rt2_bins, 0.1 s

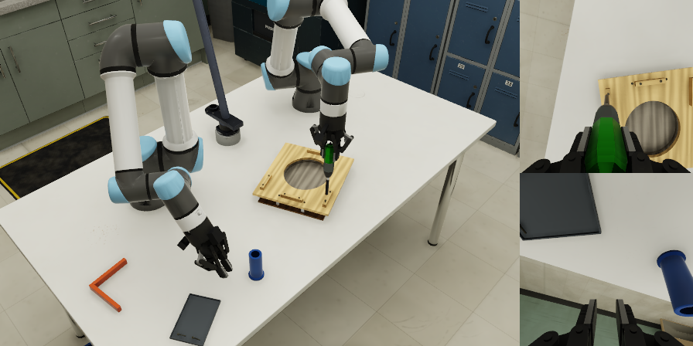R 575 -504 134, 54 12 -83, -36 93 -11, 20. L 560 -54 268, 2 -2 -100, -97 -26 -1, 30. Camera 1286 -1002 1202, -56 51 -65, 69 72 -3

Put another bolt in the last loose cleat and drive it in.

0 128 110 124 134 119 123 194 128 128 128 128 128 128 200
